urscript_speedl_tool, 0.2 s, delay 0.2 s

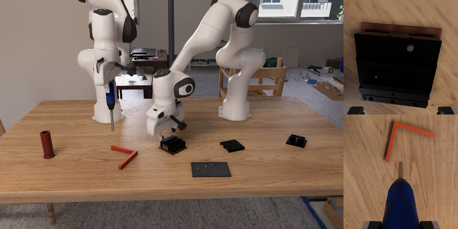R -245 324 1063, 0 100 0, -14 0 -99, 35. L -21 559 1131, 7 99 8, -68 10 -72, 67. Camera 631, 0 38 92, 100 0 0

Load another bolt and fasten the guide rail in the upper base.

speedl(in_tool([0.000, 0.000, 0.000, 0.00, 0.00, 0.00]), a=5) # right
rq_move(255) # right
speedl(in_tool([0.107, 0.033, 0.001, -0.07, -0.13, -1.27]), a=5) # left
rq_move(224) # left
